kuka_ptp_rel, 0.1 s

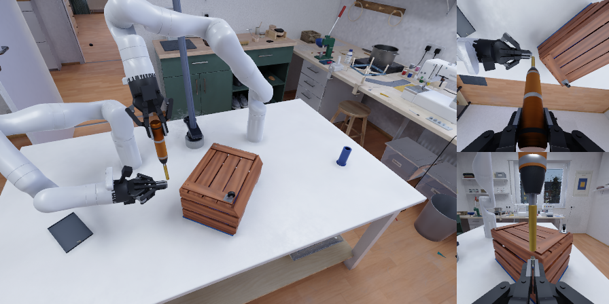R joints -64 72 -55 112 -27 54 132, 420 -223 185, 0 99 -15, 100 0 0, 2. L joints 62 45 -28 29 50 103 105, 420 -196 413, 47 7 -88, -14 99 1, 31. Camera 1016 -216 807, -71 29 -64, 36 93 3

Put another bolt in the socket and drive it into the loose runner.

R: GRIP(1.7)
L: PTP_REL {A1 0.12, A2 0.14, A3 0.07, A4 -0.34, A5 0.04, A6 0.12, A7 0.13}
L: GRIP(1.1)
